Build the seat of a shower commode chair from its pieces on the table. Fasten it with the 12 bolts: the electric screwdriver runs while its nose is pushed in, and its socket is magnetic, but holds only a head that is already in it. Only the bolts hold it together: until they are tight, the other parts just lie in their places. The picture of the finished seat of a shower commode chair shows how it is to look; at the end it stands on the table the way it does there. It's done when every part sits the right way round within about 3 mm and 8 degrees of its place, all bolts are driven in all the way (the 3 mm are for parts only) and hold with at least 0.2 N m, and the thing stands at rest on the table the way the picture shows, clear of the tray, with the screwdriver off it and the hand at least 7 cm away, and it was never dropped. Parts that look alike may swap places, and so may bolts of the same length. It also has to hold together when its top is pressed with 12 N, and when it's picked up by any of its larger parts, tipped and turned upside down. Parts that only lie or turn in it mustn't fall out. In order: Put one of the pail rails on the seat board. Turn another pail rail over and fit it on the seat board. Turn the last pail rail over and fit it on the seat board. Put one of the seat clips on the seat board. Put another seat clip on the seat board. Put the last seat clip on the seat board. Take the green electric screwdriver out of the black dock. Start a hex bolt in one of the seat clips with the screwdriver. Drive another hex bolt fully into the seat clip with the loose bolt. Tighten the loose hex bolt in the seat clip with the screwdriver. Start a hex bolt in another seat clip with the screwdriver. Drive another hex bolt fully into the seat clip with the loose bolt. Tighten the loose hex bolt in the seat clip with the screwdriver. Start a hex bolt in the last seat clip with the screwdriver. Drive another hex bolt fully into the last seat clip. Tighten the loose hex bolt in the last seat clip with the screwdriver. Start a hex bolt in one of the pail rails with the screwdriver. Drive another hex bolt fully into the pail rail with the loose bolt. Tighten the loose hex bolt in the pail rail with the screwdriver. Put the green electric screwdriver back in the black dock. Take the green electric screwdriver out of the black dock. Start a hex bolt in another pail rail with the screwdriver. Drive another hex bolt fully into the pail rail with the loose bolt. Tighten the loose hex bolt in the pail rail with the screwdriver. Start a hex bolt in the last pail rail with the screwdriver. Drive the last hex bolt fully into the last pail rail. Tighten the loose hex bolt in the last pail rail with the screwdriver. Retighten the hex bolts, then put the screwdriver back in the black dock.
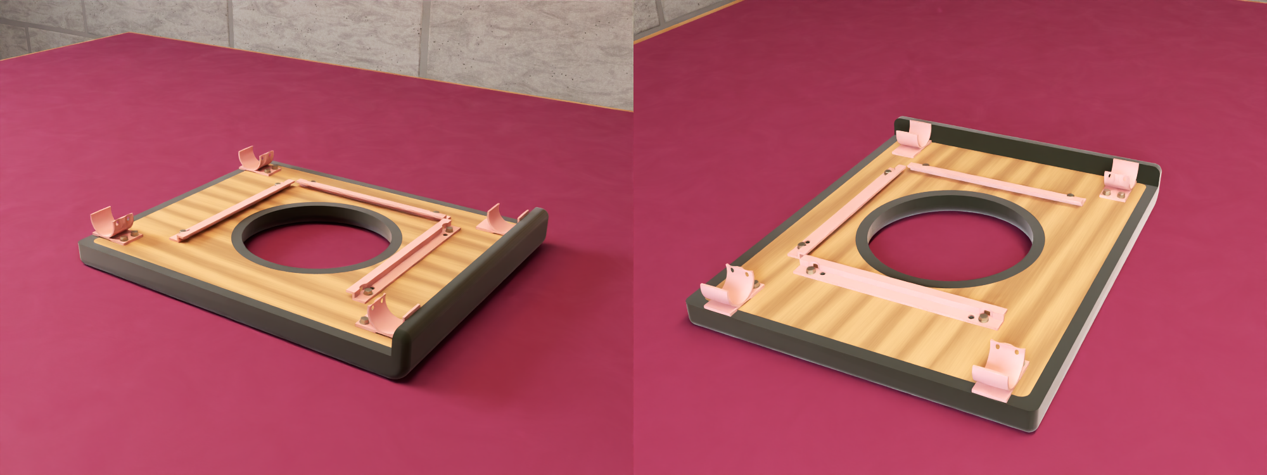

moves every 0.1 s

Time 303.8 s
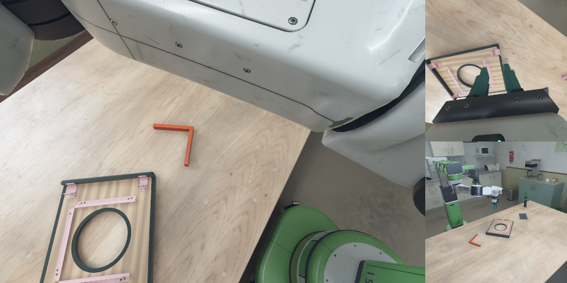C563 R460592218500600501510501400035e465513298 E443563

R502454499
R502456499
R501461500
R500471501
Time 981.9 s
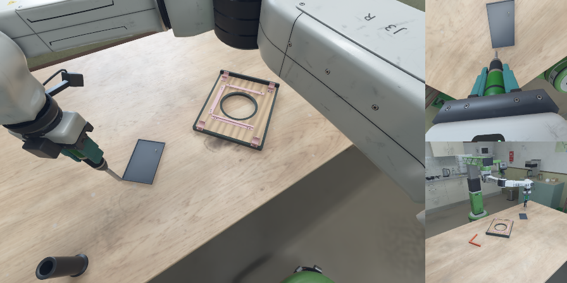C559 R429590295501600501600499490031e507524315 E469559

R506474504500496500500
R514479510499489500500
R525487521500481500500
R535494531500474500500
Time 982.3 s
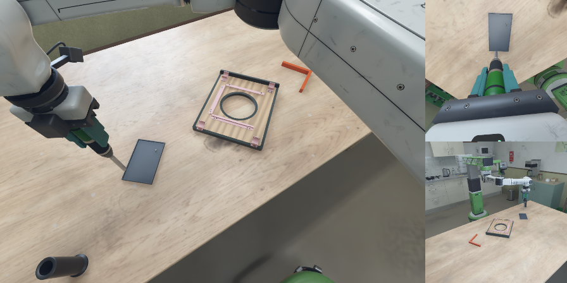C559 R437583302500600501599500511031e514519319 E469559

R543498536500469500500
R546499537500467500500e551504516
R546499537500466500500
R545499537500466499500
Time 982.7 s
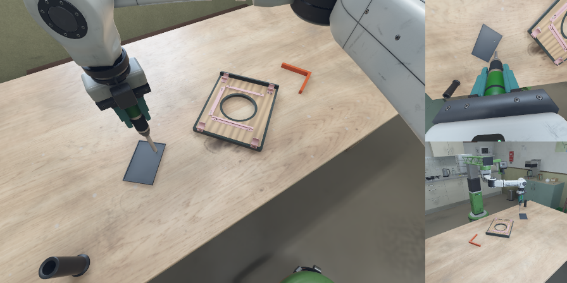C559 R463586319499600501582500557031e542523327 E469559

R544500537500466499500
R544498537500465500500
R545498538500465500500
R544498538500466500500
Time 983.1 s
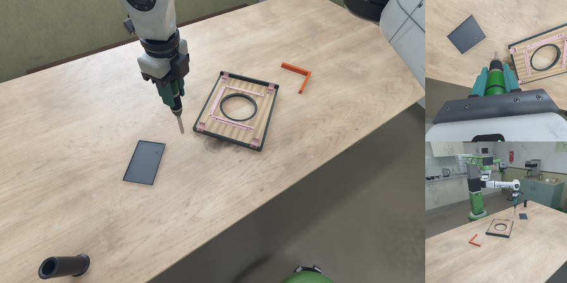C559 R482586335499600500544500590031e562523328 E469559

R543499537500466500500
R543500538500466500500e536506495
R541500536500468500500
R536500531500472500500
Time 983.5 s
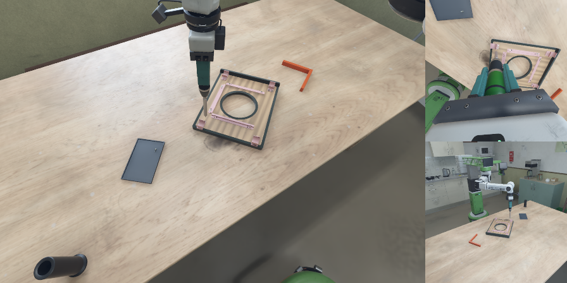C560 R492582349499600499499501600031e571521325 E469559

R527502523501479500500
R516513513501488500500
R506514506500494500500
hold
